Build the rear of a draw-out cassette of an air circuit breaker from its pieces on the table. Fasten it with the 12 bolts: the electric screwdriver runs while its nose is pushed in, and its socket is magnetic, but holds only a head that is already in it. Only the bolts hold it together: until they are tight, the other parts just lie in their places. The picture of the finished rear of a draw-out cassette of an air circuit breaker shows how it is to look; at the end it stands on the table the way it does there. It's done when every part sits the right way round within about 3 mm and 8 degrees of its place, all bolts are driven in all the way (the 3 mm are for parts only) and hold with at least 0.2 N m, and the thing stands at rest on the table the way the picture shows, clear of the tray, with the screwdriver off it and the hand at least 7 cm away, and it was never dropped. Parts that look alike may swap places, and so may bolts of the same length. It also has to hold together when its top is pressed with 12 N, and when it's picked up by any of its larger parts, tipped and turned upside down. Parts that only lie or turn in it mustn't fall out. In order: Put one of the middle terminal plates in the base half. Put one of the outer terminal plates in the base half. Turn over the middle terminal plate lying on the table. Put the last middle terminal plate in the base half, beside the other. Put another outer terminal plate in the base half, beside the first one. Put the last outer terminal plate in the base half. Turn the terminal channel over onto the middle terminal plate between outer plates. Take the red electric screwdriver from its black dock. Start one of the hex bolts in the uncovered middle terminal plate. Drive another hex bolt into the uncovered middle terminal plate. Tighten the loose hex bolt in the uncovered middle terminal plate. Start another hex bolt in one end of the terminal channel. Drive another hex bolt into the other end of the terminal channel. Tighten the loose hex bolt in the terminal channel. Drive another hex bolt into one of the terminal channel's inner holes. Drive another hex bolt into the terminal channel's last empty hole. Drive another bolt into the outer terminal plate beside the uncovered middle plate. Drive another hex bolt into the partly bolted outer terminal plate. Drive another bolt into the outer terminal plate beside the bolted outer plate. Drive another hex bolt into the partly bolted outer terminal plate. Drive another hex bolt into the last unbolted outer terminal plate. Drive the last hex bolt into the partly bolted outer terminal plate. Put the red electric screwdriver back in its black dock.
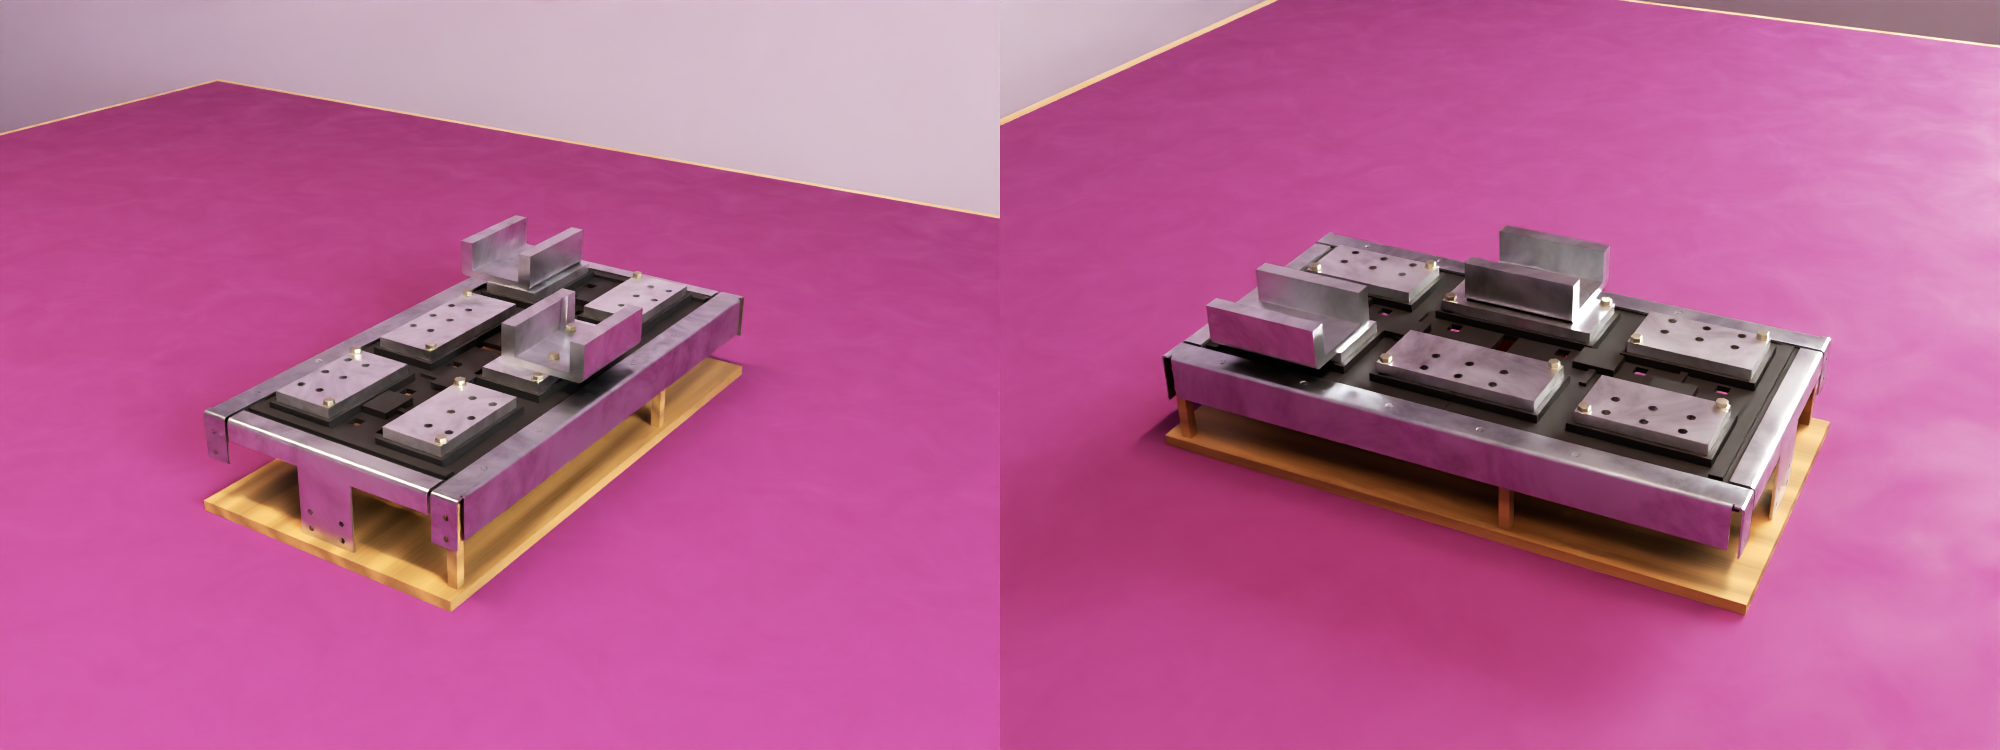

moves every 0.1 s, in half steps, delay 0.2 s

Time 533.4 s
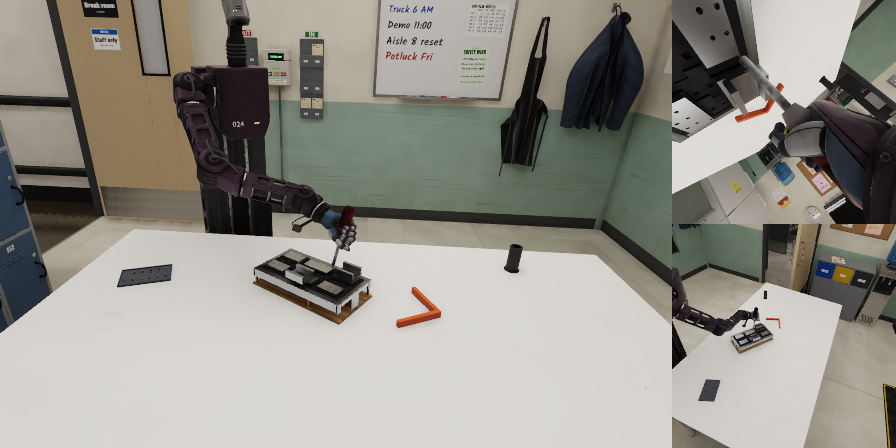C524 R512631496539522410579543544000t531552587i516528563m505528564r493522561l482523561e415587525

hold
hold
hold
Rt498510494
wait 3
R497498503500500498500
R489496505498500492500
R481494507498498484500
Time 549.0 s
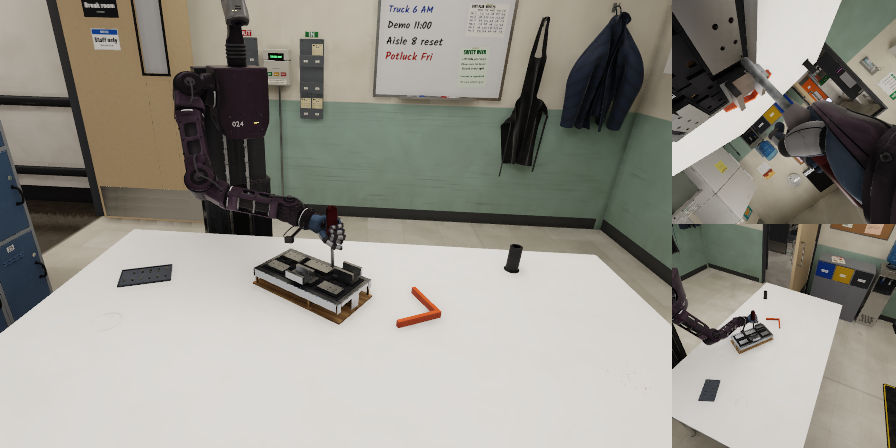C524 R505630497543508410587523543000t531552587i516528562m505528563r493522560l482523560e403601533

hold
Ri501511483e500526533
hold
R501500504
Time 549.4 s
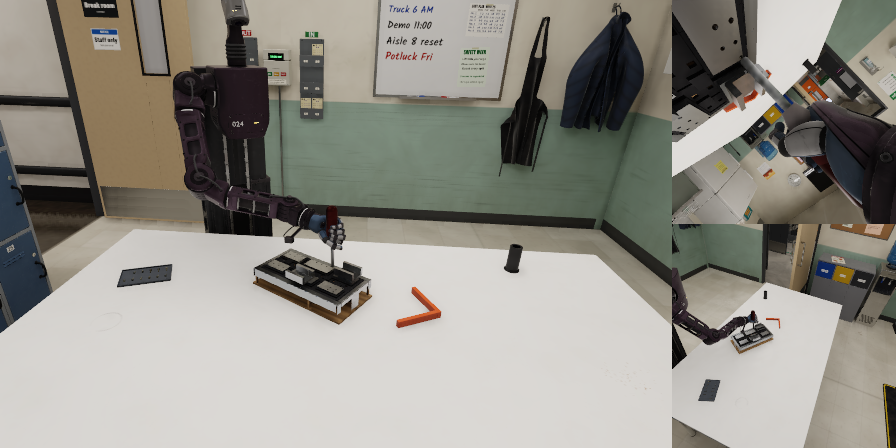C524 R505630497543508410587523543000t531552587i516528562m505528563r493522560l482523560e403601533

R501496504
hold
R500496502
hold
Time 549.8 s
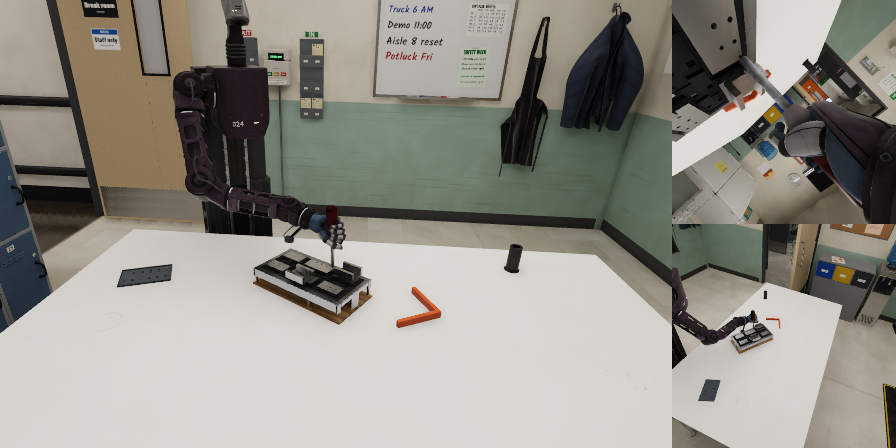C524 R505630497543508410587523543000t531553587i516528562m505528563r493522560l482523560e403603536

Rr498512481
hold
hold
hold
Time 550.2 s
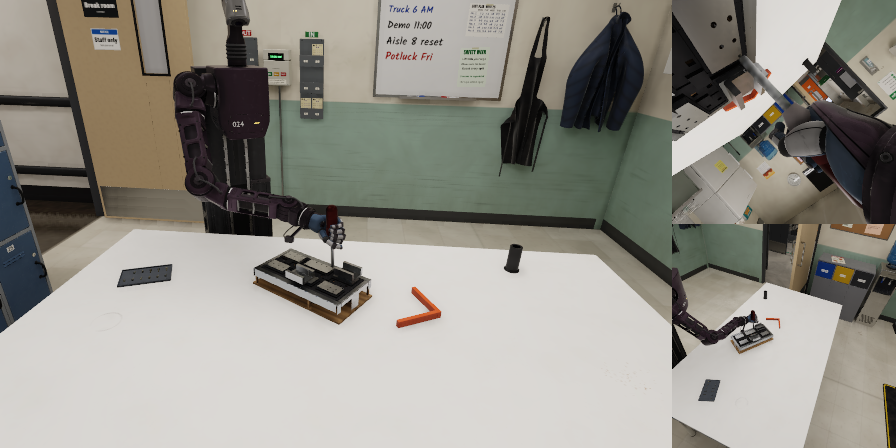C524 R505630497543507410587523543000t531553587i516528562m505528563r493522560l482523561e403603536

Rl499512476
R500496502
Rt498510494
hold
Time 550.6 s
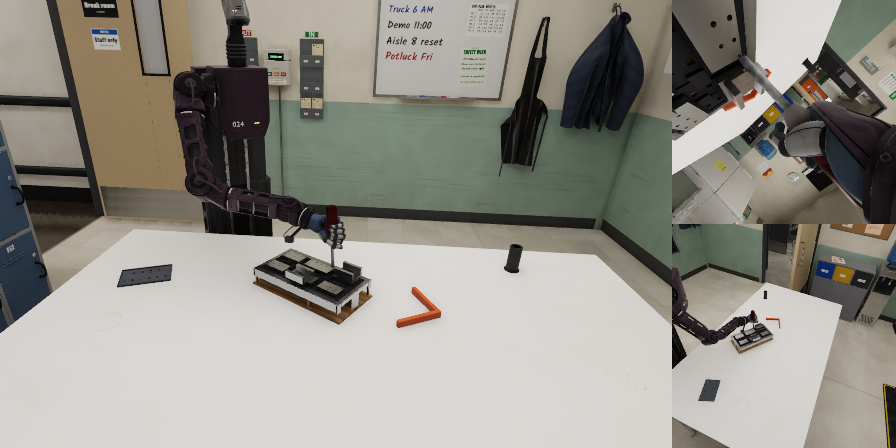C524 R505630497543507410587523543000t531553587i516528562m505528564r493522561l482523561e403604536

R502496501
R503496503
hold
R501498504l498511476
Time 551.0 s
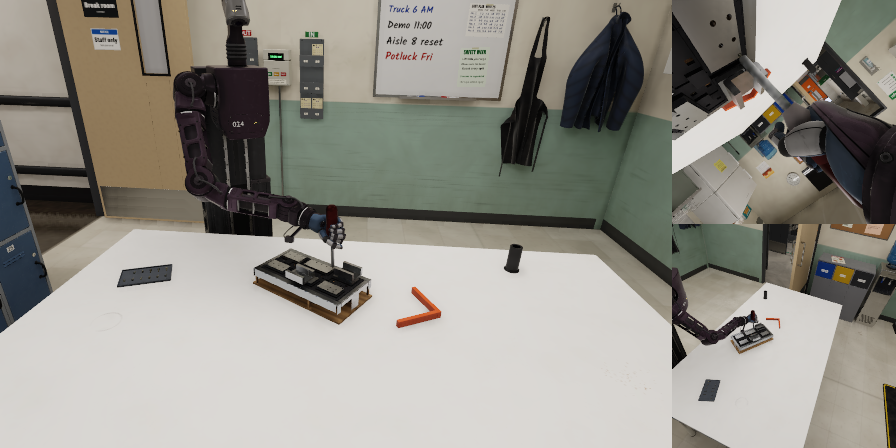C524 R505630497543507410587523543000t531552587i516528562m505528563r493522561l483523561e403603536

R499500504
hold
R496498501
R498498500
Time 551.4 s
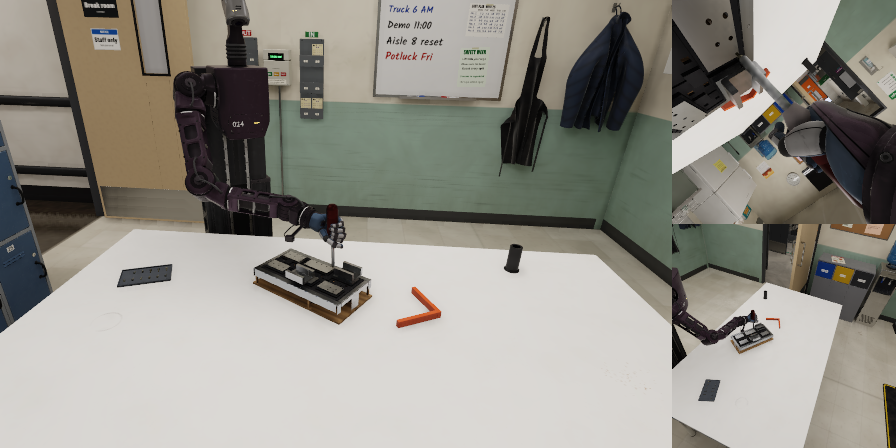C524 R506629497543507410587523543000t531552587i516528562m505528564r493522561l482523561e403603536

R501498498
R504500499r499512481
R504500501
hold
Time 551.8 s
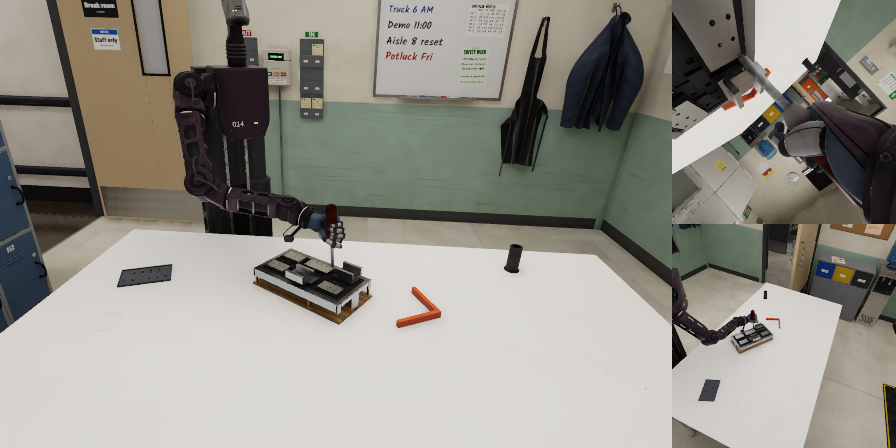C524 R505629496543507410587523543000t531552587i516528562m505528564r493522561l482523561e403603536

hold
hold
hold
hold
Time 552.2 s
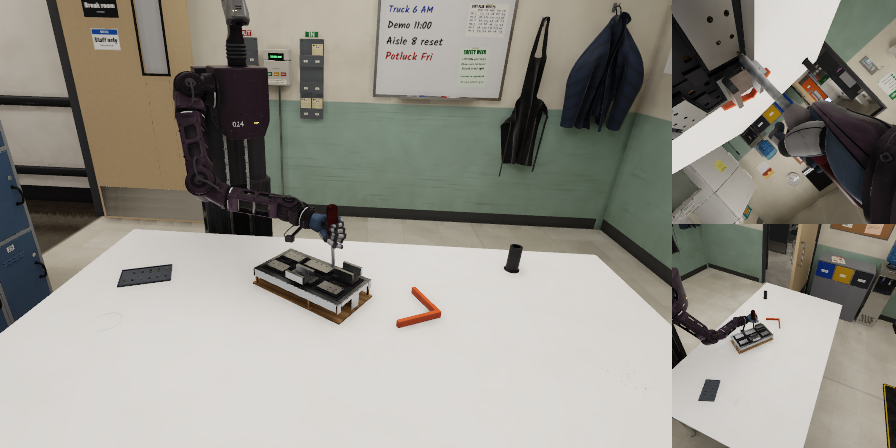C524 R506629496543507410587523543000t531552587i516528562m505528563r493522561l482523561e403603536

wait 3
Rr498512481
hold
Rt497511493
R502500501
R505500503
R503500505m500507478
R501500506
R497500507
R495500503l499512476
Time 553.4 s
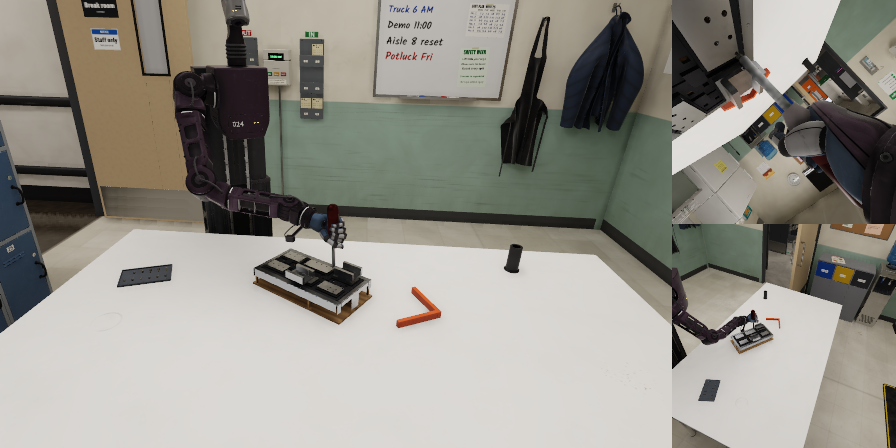C524 R506629497543507410587523543000t531553587i516528562m505528564r493522561l482523561e404603536

R494500501
R496500499
R500500498t497510494
R503500497
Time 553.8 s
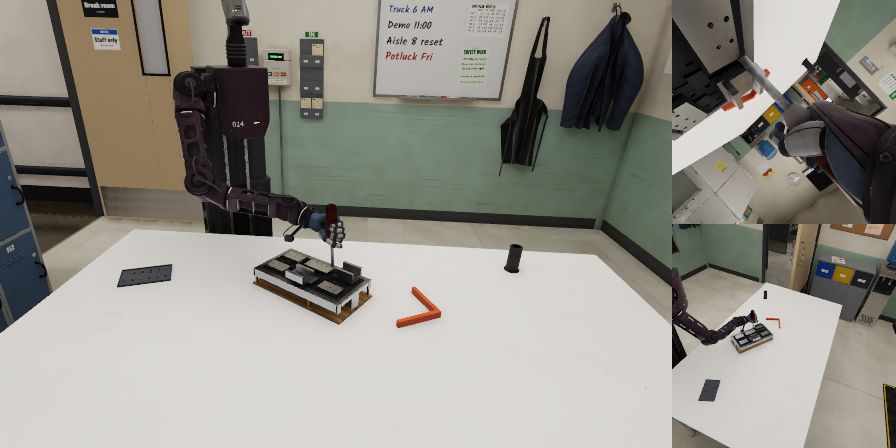C524 R505629497543507410587523543000t531553587i516528562m504528563r493522561l483523561e403603536

hold
R506500501
R505500503
Rr499512481
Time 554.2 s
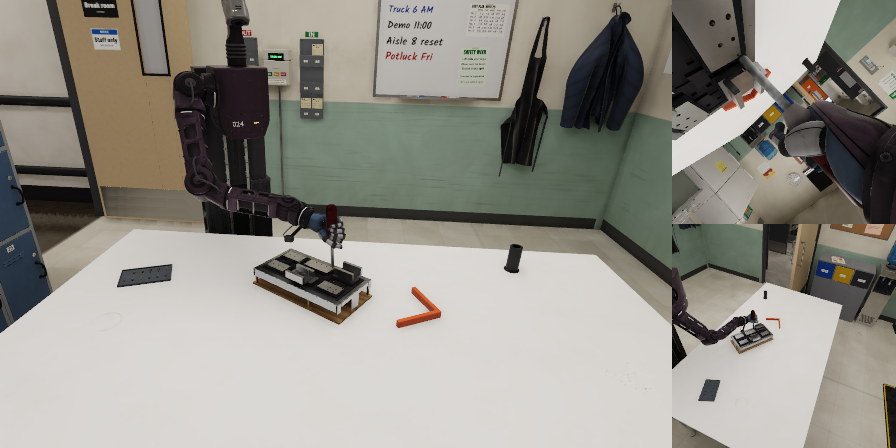C524 R505630496543508410587523543000t531553587i516528562m504528563r493522561l483523561e403603536

R501496504l498511476
hold
R499496502
R499496502
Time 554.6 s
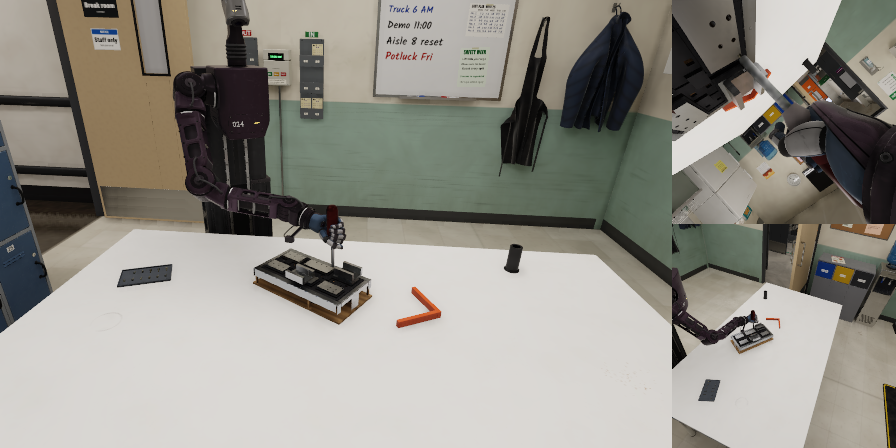C524 R506630497543507410587523543000t531553587i516528562m504528564r493522561l482523561e403603536

hold
hold
hold
hold
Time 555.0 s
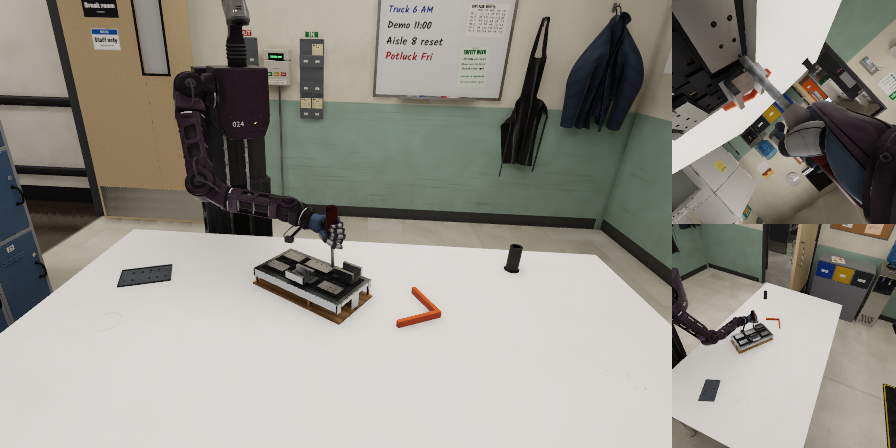C524 R505630497543507410587523543000t531553587i516528562m504528564r493522561l482523561e403604536

hold
Ri502511484
R500502502t498510493
R500506502
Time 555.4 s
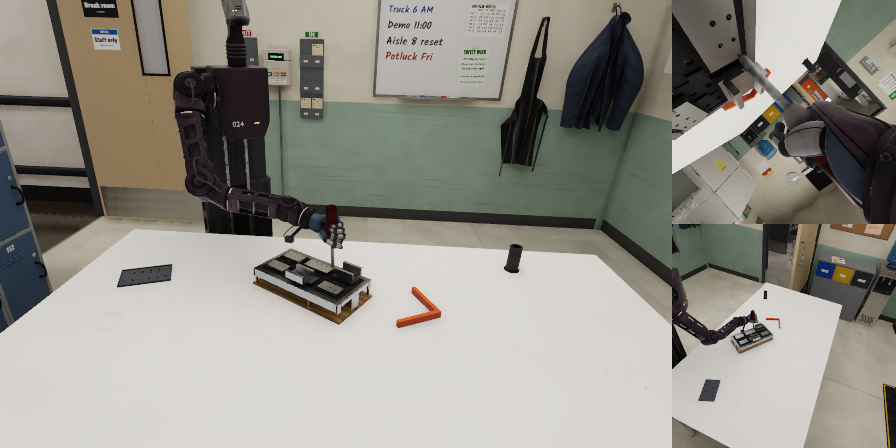C524 R505630497543507410587523543000t531553587i516528562m504528564r493522561l482523561e403604536

R500510502
R502512501
R503510503
R501506506
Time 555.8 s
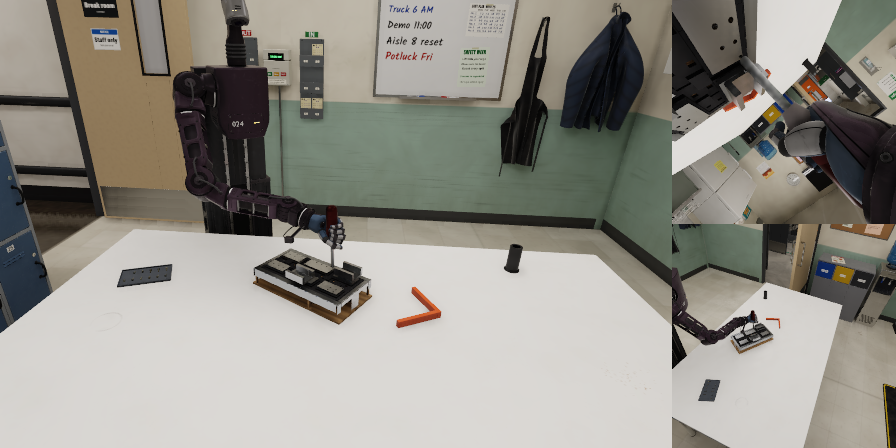C524 R505630497543507410587523543000t531553586i517528563m504528564r493522561l482523561e403604536

Rr498512482
R499504504i501511483l499512476
R497506505
hold
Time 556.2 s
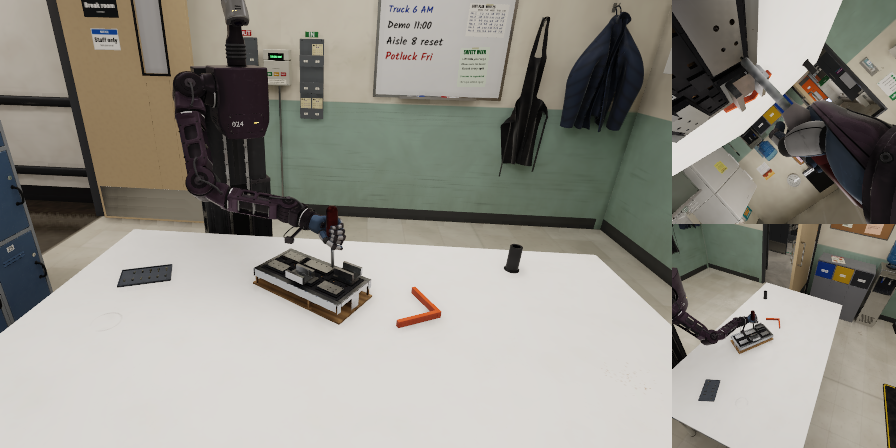C524 R505631497543507410587523543000t531553586i517528563m504528564r493523561l482523561e403604537

R499506502
R500506502
hold
hold
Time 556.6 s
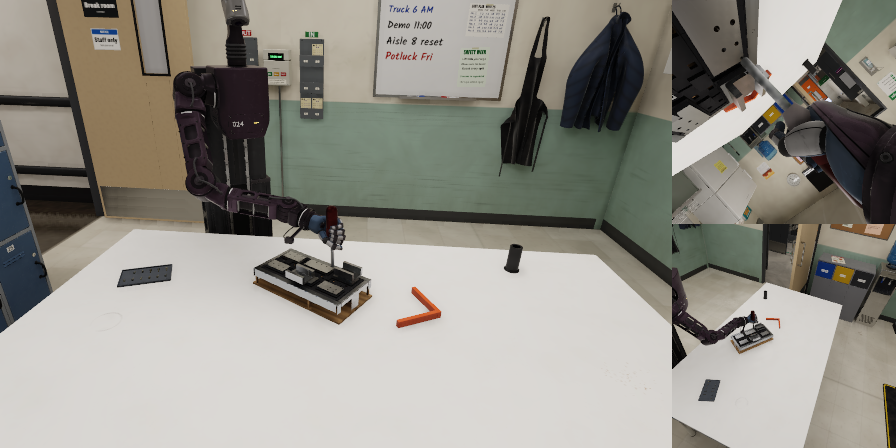C524 R505631497543507410587523543000t531553586i516528563m504528564r493523561l483523561e403604537

hold
Rr499512481
Rl498511476
hold
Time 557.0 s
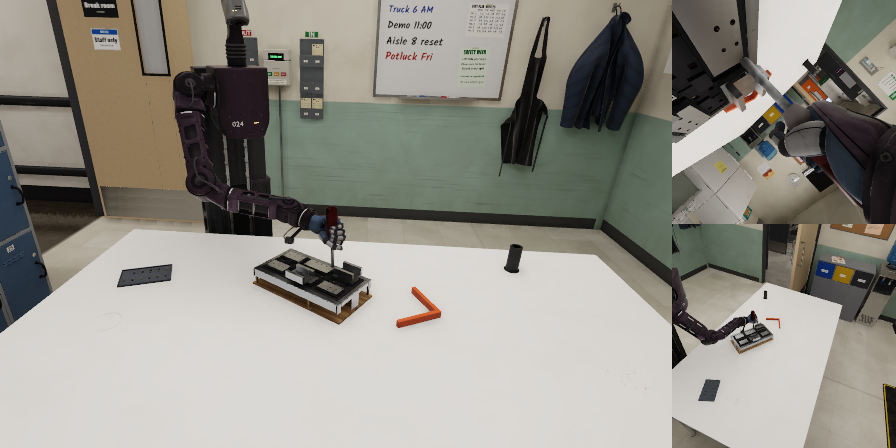C524 R505631497543507410587523543000t531553586i516528563m504528564r493523561l483523561e403604537

Re501520531
Rm501507478
R499506504
hold
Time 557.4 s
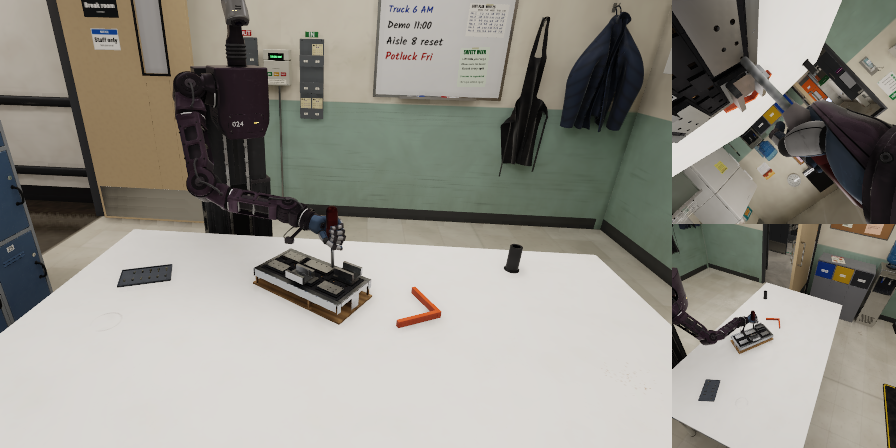C524 R505631497543508410587523543000t531553586i516528563m504528564r493523561l482523561e403605538

R500506502
R500506502t497510495
R501508504
R499506504t497510494r498512481
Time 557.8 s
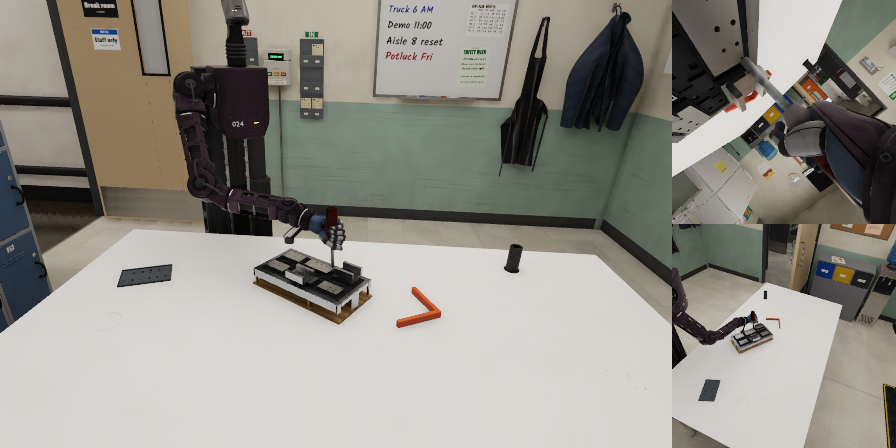C524 R505631497543507410587523543000t531553586i516528563m505528564r493523561l482523561e403606540

hold
R499506502
hold
hold
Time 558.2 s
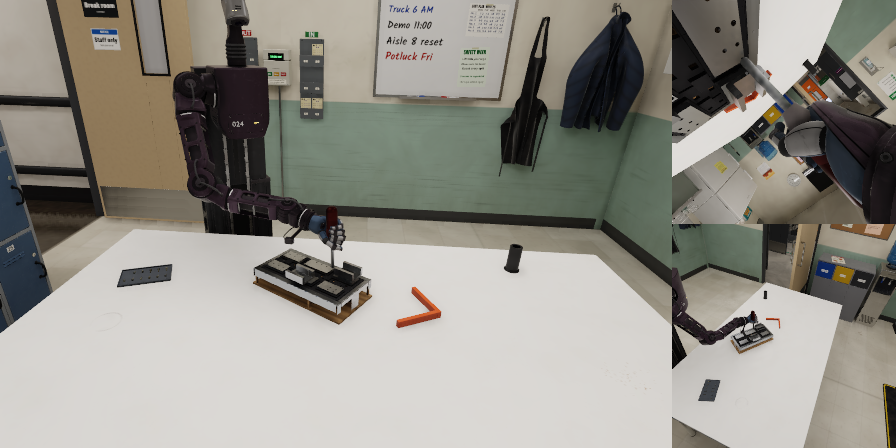C524 R505631497543507410587523543000t531553587i516528563m505528564r493523561l482523561e403606540

Rm500507478l499512476
hold
Re502510516
hold
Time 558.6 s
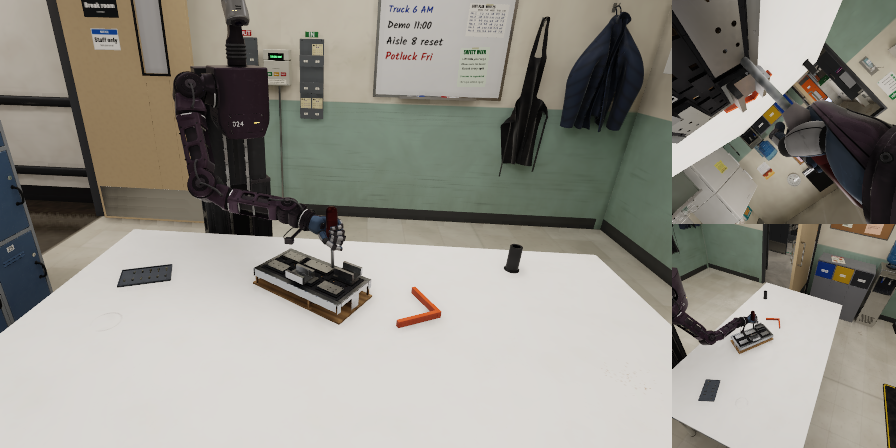C524 R505631497543507410587523543000t531553587i516528563m505528564r493523561l482523561e403606540

R499504504
R499500504
R499498502
R499496502
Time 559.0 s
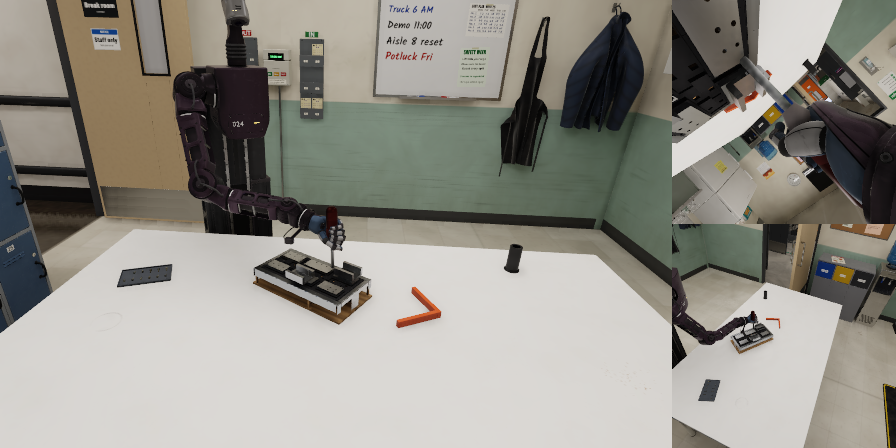C524 R505631497543507410587523543000t531553587i516528563m505528564r493523561l482523561e404607541

R499492504
R501488504
R500484502r499512480
R500482500l498511476
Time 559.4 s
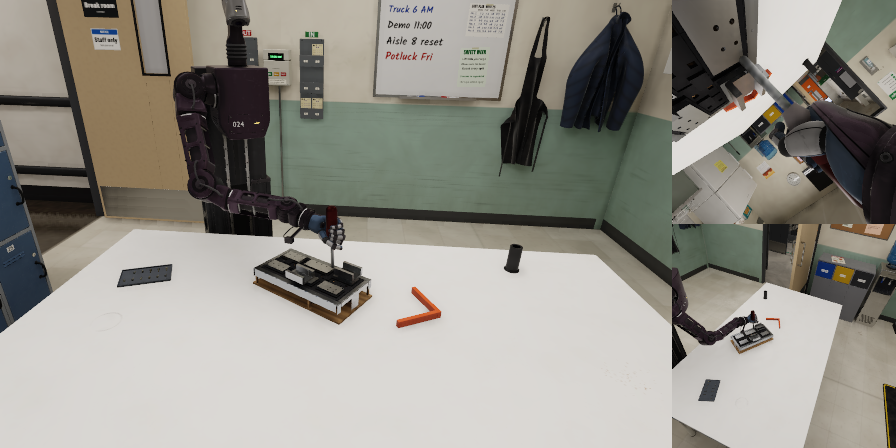C524 R505630497543507410587523543000t531553587i516528563m505528564r493523561l483523561e403607541

R502482500
R502486501
R503492503
hold
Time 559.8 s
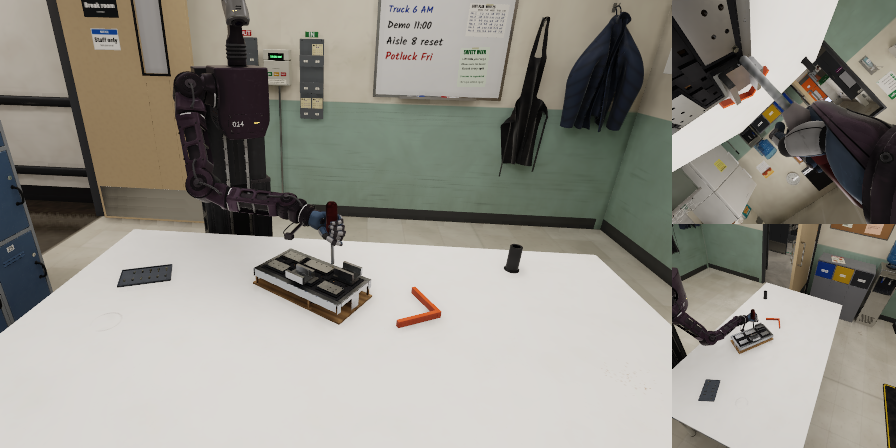C524 R505627497543507410587523543000t531553587i516528563m505528564r493522561l482523561e402605539

hold
R500498502
hold
hold
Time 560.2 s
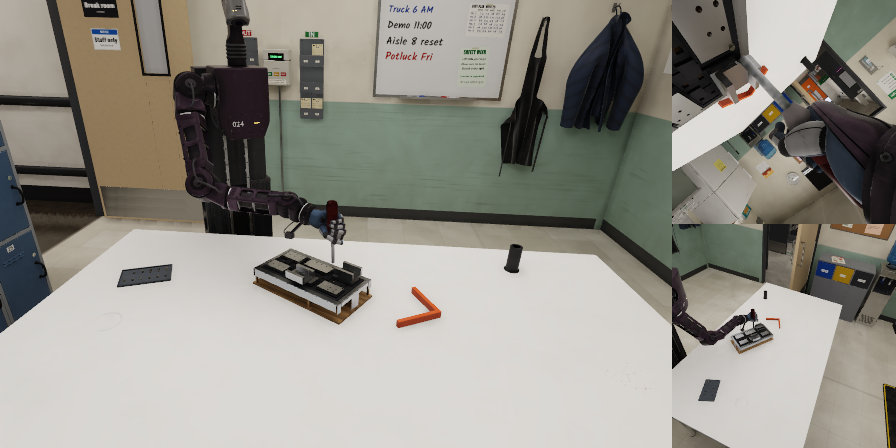C524 R505626497543507410587523543000t531553587i516528563m505528564r493522561l482523561e402605538

hold
Rl499512476
hold
hold
hold
hold
hold
hold
Rl498511476
hold
hold
Ri502510482r498512481
hold
hold
hold
Rt498510494
hold
hold
hold
hold
Ri501511483
hold
hold
Rl499512476
hold
hold
hold
hold
hold
hold
hold
Rt497510494l498511476
hold
hold
hold
Rr499512481
hold
hold
hold
hold
hold
Rl499512476
hold
hold
hold
Rl498511476
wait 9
Ri501511483r498512480
hold
hold
hold
hold
hold
hold
Rr498512481l499512476
hold
hold
hold
hold
hold
hold
Rr499512481
hold
Rl498511476
hold
hold
hold
Rt497511493
hold
hold
hold
hold
hold
Rt497510494
hold
hold
hold
hold
R500496502l499512476
R499488502
R497478503
R489472505500502502500
R478472503500504500500
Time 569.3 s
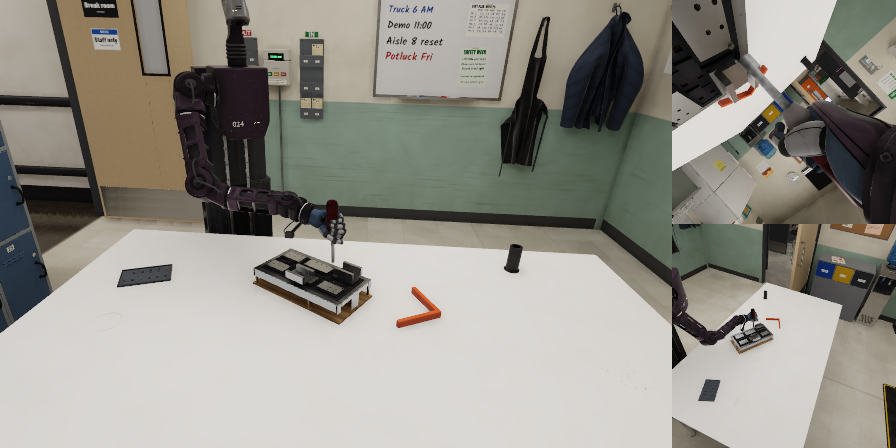C524 R505626497543507410587523543000t531553587i516528562m505528564r493522561l483523561e402605538

R459478500500506500500r498512481
R437486496498508500500
R419490497496512501500
R407490497496514499500
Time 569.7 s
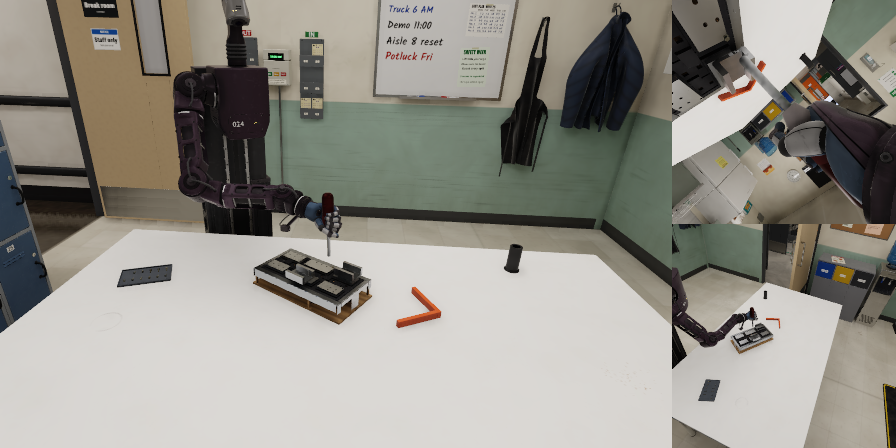C524 R501621497540507409588523541000t531553587i516528562m505528564r493522561l483523561e397604535

R403488498498514499500
R399490499498516500500
R400492501498516500500e417498515
R398498504500516502500
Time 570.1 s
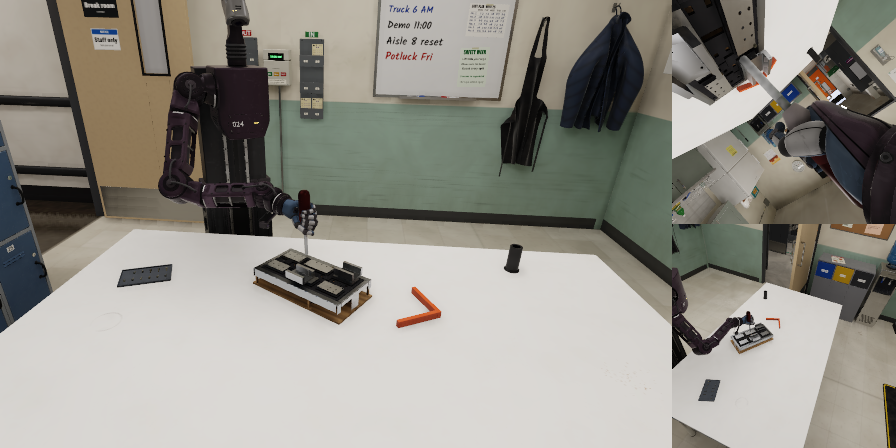C524 R483619495533505406591524533000t531553587i516528562m505528564r493522561l483523561e381606536

R398504504502516501500l498511476
R398512502507516503500
R398520502509516502500
R397526500511516504500
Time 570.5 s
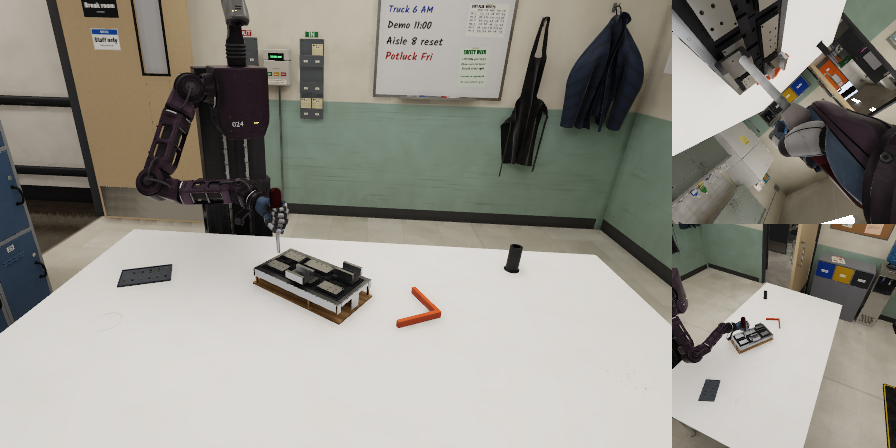C524 R461618495523505403594525524000t531553587i516528562m505528564r493522561l482523561e364605540

R395528498513516503500
R395526498513516503500
R399526499515516505500e431456514
R403528498518516508500
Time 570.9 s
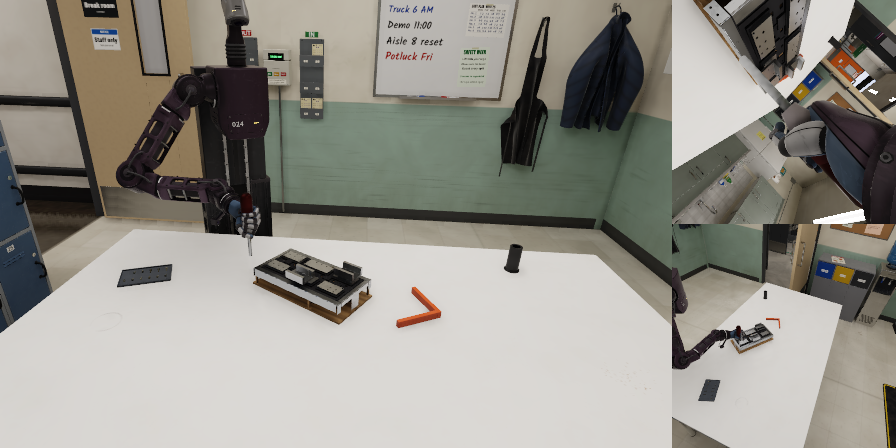C524 R440623495513513402596525516000t531553587i516528562m505528564r493522561l482523561e348600545

R404528496523514511500i502511483r499512481
R401526497528514512500t498510493
R399522497529516512500
R397522498532516513500
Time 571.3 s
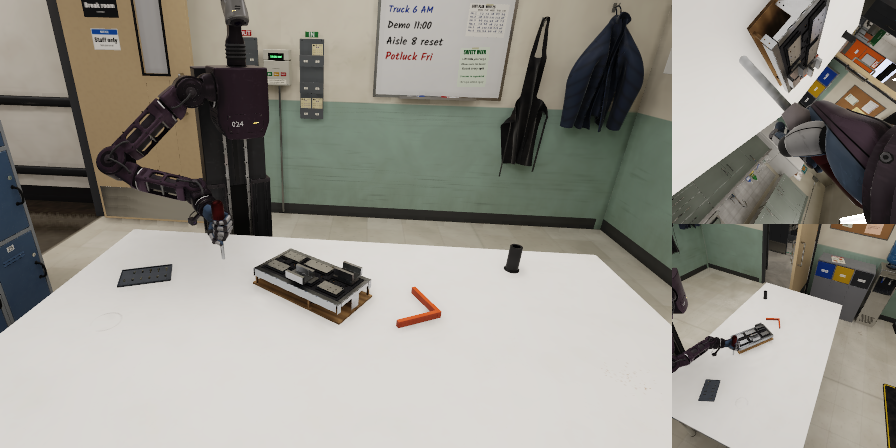C524 R419630494502525403596528509000t531553587i516528562m505528564r493522561l482523561e335590547

R396526496532516513500
R396530496532516513500
R402532493534516514500
R412534492535514516500
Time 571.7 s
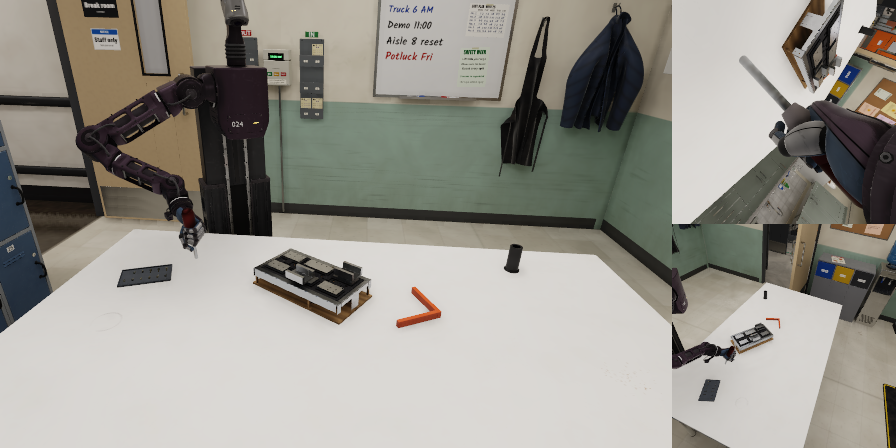C524 R398635493490544411594534506000t531553586i516528562m505528563r493522561l482523561e324575545

R418538493535512516500
R422544494535512516500
R422548494535512518500
R423548496535512518500r498512481
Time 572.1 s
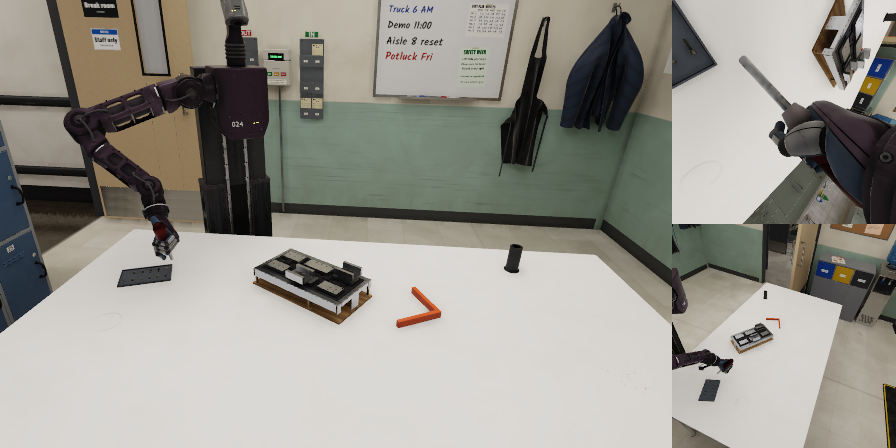C524 R379643492476561425590543506000t531553586i516528562m505528563r493522560l482523561e321563543

R423548496535512516500l499512476
R425548497535514516500
R432544498532512515500i501511483
R442540499528510514500
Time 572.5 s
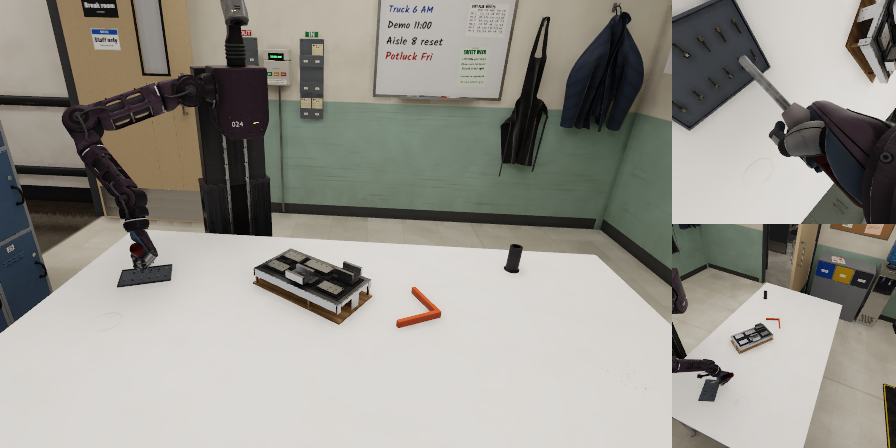C524 R362654491462573443585552510000t531553586i516528562m505528563r493522560l482523561e322562540

R455534500521508511500
R470528503514506507500
R482524504509502504500
R495522503
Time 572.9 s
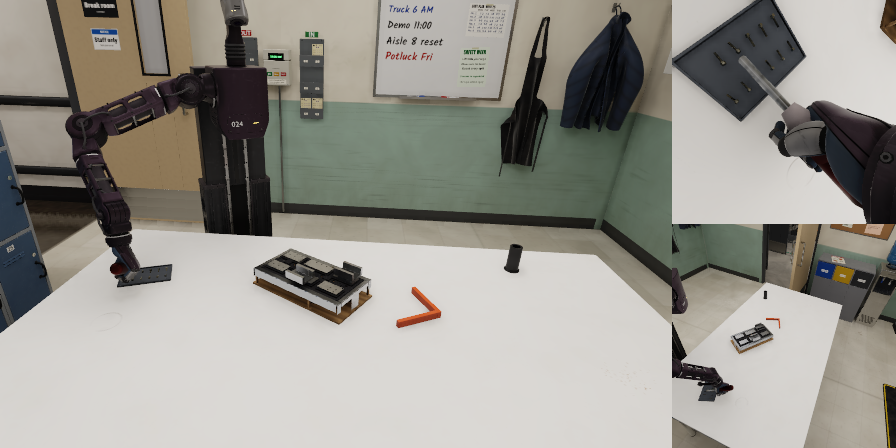C524 R349663490451578461580557515000t531553586i516528562m505528563r493522560l483523560e325567538

R500512502
hold
hold
hold
